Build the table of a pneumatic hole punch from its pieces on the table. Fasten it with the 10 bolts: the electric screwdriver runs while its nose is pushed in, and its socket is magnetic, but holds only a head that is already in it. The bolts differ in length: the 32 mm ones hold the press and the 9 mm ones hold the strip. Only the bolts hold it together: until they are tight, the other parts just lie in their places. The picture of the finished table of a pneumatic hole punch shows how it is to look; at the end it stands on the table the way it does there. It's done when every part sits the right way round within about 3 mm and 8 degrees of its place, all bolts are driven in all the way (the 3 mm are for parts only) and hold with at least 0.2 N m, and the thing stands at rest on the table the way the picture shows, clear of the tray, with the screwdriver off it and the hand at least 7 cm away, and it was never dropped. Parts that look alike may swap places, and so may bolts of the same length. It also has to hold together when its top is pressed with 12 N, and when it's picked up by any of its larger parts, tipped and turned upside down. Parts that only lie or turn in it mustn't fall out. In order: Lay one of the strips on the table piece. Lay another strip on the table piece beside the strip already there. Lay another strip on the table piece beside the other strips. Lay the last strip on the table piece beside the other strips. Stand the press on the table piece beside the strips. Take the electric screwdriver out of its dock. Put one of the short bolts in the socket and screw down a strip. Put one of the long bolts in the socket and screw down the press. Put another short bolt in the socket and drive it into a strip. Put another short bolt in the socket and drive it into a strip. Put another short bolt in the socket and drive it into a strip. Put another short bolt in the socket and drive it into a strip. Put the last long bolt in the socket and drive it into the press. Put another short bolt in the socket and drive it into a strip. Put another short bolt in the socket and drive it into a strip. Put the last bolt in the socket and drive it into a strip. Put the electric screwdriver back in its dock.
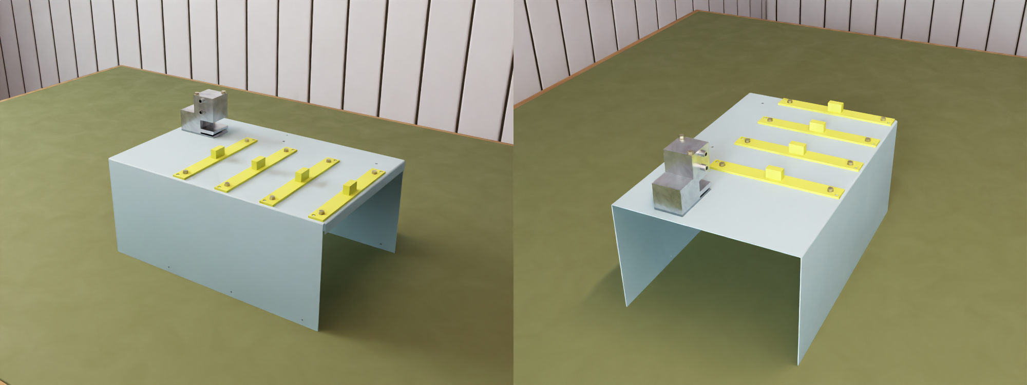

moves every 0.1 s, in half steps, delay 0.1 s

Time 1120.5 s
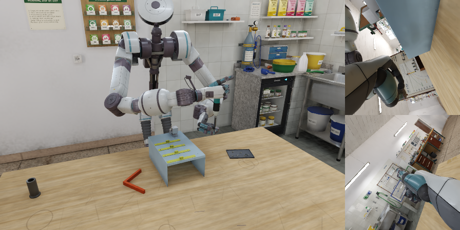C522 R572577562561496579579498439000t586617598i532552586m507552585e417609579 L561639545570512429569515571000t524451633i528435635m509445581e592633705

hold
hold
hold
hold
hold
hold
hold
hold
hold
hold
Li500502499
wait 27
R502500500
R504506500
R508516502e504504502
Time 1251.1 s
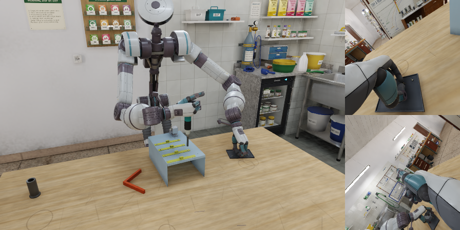C522 R532589531561496579579497439000t584617598i532550584m507550584e423628597 L599682556499600492459506591000t524455633i527428636m509446593e615608695

L493502510500440498500
L496502508500442496500e457544475
L494502506500450496500
L496494506502466498500
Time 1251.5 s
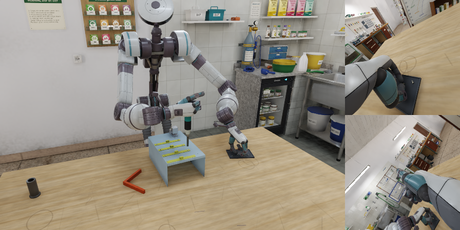C522 R532589531561496579579497439000t584617598i532550584m507550584e423628597 L598682557502600492427507568000t524455633i527428636m509446593e606618693

L498490508502482498500
L505486516
L507490522
L507494520
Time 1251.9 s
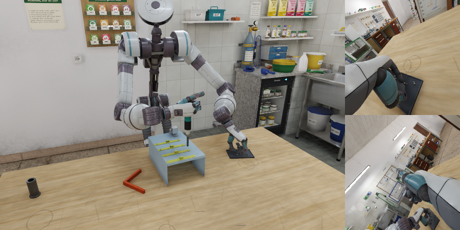C522 R532589530561496579579497439000t584617598i532550584m507550584e423628597 L599680560504600493419507559000t524455633i527428636m509446593e604620691

L503498512
hold
L500502502500498500500
hold
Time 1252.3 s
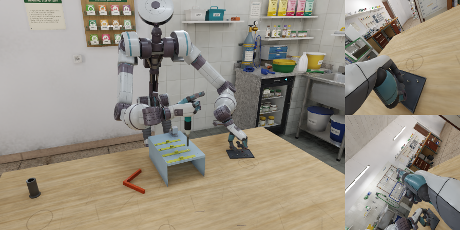C522 R532589531561496579579497439000t584617598i532550584m507550584e423628597 L599680562504600493419507559000t524455633i527428636m509446593e605620694

L500500502
hold
hold
hold
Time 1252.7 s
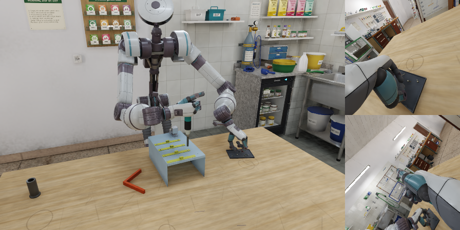C522 R532589531561496579579497439000t584617598i532550584m507550584e423628597 L599680562504600493419507558000t524455633i527428636m509446593e605620694

hold
hold
L500500500
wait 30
L500498500500502500500
L502498498500506500500
L502496498502510500500
L504496498502516500500
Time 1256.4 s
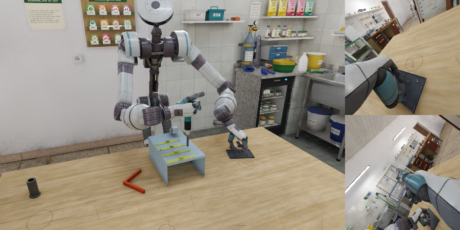C522 R532589531561496579579497439000t584617598i532550584m507550584e423628597 L600680562504600493420507560000t524455633i527428636m509446593e605619694

L506496496502524500500
L508498494502530500500
L508500494502530502500
L506502496502526502500e524474507
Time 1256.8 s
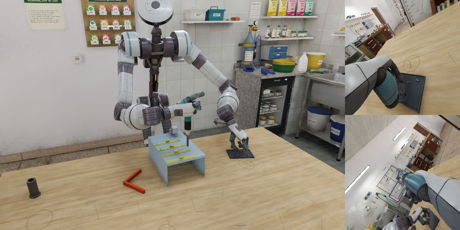C522 R532589531561496579579497439000t584617598i532550584m507550584e423628597 L601679560503600494432506573000t524455633i527428636m509446593e608616695

L504502498500520502500
L500502498500512500500
L500502500
L500500500500502500500
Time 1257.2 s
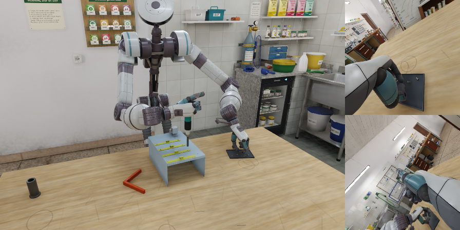C522 R532589531561496579579497439000t584617598i532550584m507550584e423628597 L601680560502600495441505581000t524455633i527428636m509446593e612612697

L500500500
L500500500
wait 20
L498500500
L496502498500502502500
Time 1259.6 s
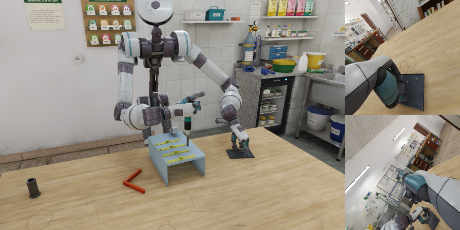C522 R532589531561496579579497439000t584617598i532550584m507550584e423628597 L601680560502600495441505581000t524455633i527428636m509446593e612612696

L492502494500504502500
L491504489500506500500
L487506487500508500500
L487508487500508500500
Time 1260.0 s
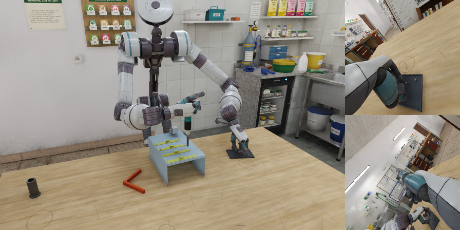C522 R532589531561496579579497439000t584617598i532550584m507550584e423628597 L600680559501600495443505582000t524455633i527428636m509446593e611612696

L487508487500508500500
L488508491
L492508494498504500500
hold
